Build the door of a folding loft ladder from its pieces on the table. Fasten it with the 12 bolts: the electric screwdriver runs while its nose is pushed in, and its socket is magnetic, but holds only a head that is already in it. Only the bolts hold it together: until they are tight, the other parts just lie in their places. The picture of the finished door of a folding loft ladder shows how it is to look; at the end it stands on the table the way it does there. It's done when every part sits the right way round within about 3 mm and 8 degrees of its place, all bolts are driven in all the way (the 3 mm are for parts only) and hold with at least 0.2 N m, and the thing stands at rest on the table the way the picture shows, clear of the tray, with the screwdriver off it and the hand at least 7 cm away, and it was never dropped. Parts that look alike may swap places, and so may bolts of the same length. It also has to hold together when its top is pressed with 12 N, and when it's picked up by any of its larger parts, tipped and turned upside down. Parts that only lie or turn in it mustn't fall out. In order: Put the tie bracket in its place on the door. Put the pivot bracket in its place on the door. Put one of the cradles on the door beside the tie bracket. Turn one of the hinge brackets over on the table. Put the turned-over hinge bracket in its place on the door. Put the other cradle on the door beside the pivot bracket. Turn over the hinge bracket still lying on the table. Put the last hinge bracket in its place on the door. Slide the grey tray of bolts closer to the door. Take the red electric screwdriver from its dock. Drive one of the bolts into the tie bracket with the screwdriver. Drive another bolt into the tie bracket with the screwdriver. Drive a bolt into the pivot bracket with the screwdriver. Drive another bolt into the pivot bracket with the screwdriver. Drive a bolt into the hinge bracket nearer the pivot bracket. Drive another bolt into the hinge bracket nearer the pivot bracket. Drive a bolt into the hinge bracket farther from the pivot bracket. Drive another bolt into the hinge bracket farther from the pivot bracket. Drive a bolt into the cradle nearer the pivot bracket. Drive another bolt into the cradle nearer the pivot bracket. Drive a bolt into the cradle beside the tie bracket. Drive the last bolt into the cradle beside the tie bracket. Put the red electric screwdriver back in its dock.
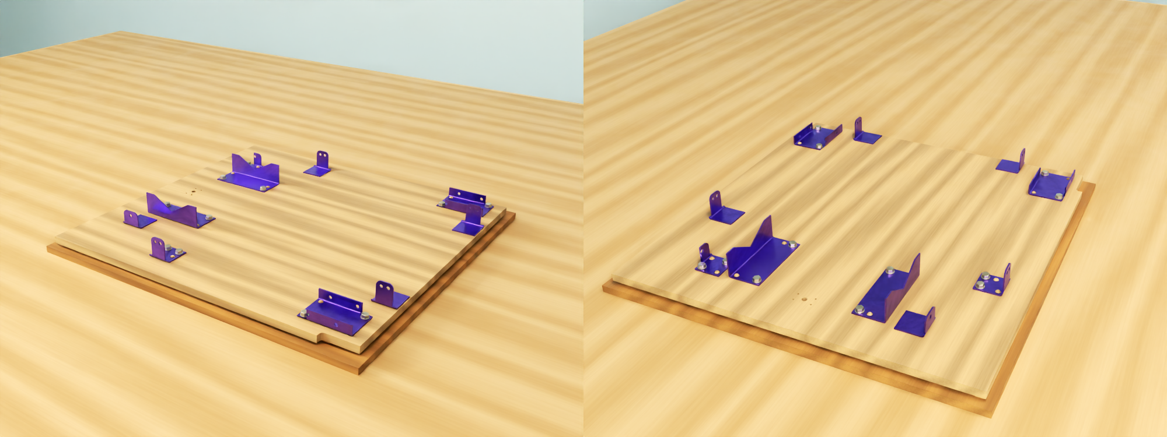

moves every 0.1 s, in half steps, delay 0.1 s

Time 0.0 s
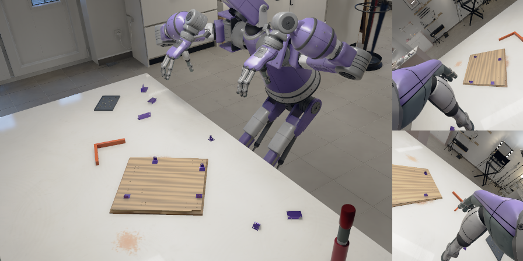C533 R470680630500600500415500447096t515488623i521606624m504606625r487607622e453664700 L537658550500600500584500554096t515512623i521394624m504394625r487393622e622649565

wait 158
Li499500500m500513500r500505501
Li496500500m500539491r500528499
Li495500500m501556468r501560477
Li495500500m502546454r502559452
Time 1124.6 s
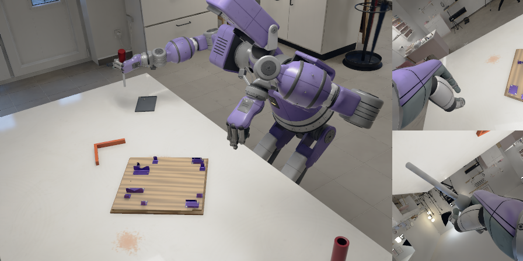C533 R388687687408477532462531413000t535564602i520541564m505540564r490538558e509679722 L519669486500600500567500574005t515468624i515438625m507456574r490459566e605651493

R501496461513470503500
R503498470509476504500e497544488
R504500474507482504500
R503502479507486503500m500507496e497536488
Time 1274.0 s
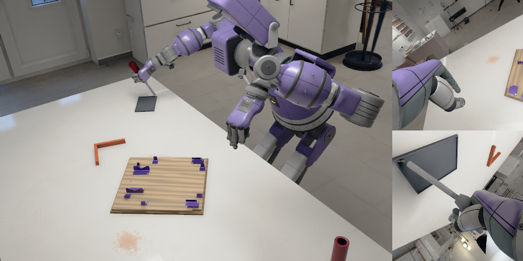C533 R406716706414526545468541414000t535564602i521541564m505540564r491538558e518663726 L519669486499600500567500574005t515468624i515438625m507456574r490459566e605650493

hold
Rr499501498
hold
Rm500505497
hold
hold
Rm501506497
hold
hold
Rr500501498
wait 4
Rm499505497
hold
hold
hold
R502498500498498500500
R509494502497496505500
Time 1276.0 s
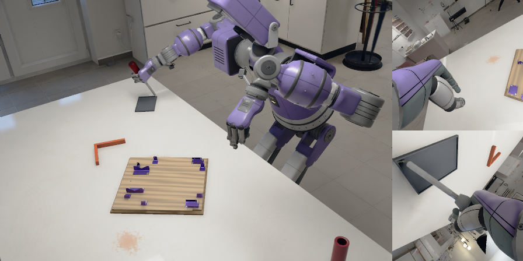C533 R406717706414526544468541414000t535564602i521541564m505540564r490538558e519663726 L519669486500600500567500574005t515468624i515438625m507456574r490459566e605650493

R515492505494494510500
R522490507490492517500
R525492509488490519500
R527490508487488522500
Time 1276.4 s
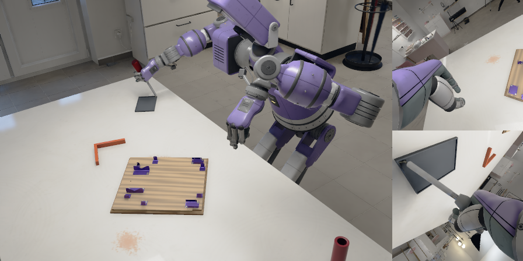C533 R409715707411522540469535412000t535564602i521541564m505540564r490538558e525667726 L519669486500600500567500574005t515468624i515438625m507456574r490459566e605650493

R526488506487488522500m500506496
R524488507488488521500
R522492505488488521500r501502498
R520496506491490516500m501506497
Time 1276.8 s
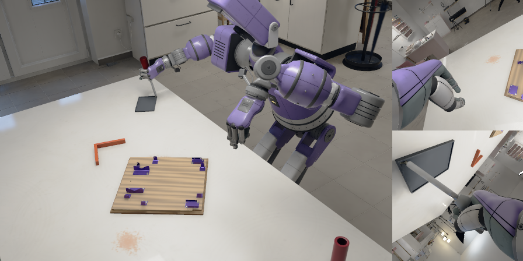C533 R414713708405510531472522407000t535564602i521541564m505540564r490538558e535677725 L519669486500600500567500574005t515468624i515438625m507456574r490459566e605650493

R513498505494494512500
R506504501
R500508498498500500500r499501498
R498506499
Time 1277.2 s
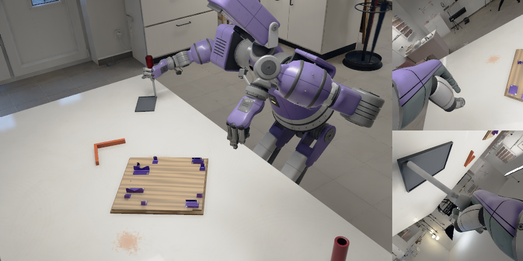C533 R417712709403502526475516404000t535564602i521541564m506540564r491538558e539683724 L519669486500600500567500574005t515468624i515438625m507456574r490459566e605650493

R495504497500498498500
R490502494500494498500m499506497
R481502490500490498500i500507494
R475502489500486500500
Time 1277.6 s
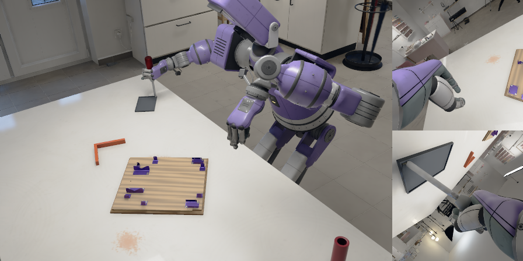C533 R415713708403503524477516404000t535564602i521541564m506540564r490538558e537682724 L519669486500600500567500574005t515468624i515438625m507456574r490459566e605650493

R471502490499482502500
R469502491498482500500
R469502491500482500500
R469502491500482502500
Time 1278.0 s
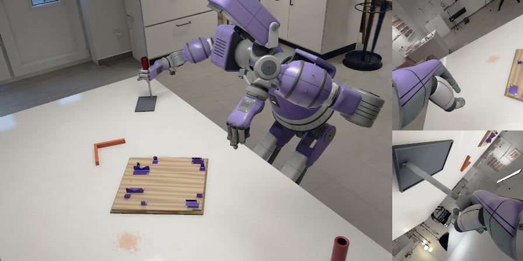C533 R410713705401504512488515402000t535564602i520541564m505540564r490538558e528678725 L519669486500600500567500574005t515468624i515438625m507456574r490459566e605650493

R472502492499482502500
R472500492499480502500
R472500492500480502500
R472500492500482502500
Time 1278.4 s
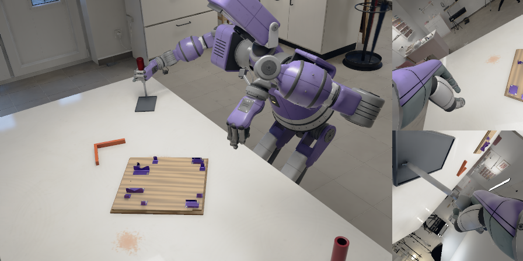C533 R404713702400504498502515401000t535564602i520541564m505540564r490538558e518676724 L519669486500600500567500574005t515468624i515438625m507456574r490459566e605650493

R471502490499482502500i501507494m501506497
R471502490499482502500
R474500496500484502500
R484500504
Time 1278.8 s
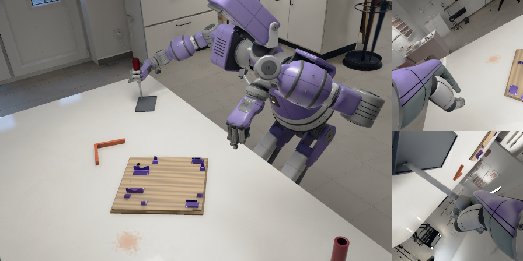C533 R398713700401504485516515402000t535564602i520541564m506540564r490538558e507675722 L519669486500600500567500574005t515468624i515438625m507456574r490459566e605650493

R494500510499496502500
R499500513
R499502513r500501499
R500502510
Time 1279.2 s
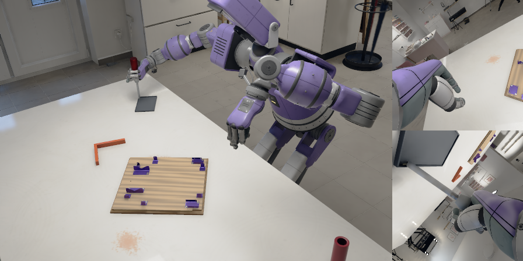C533 R396713701402504480520515403000t535564602i520541564m506540564r490538558e503674721 L519669486500600500567500574005t515468624i515438625m507456574r490459566e605650493

R499500506
R499496504i501507494m499506496
R499492502
R500488500
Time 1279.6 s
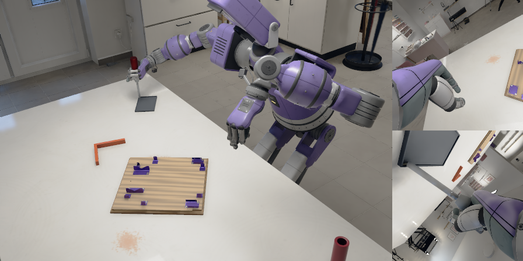C533 R396713702402504480520515403000t535564602i520541564m506540564r490538559e502674721 L519669486500600500567500574005t515468624i515438625m507456574r490459566e605650493

R500488498
hold
Rm500506497
hold
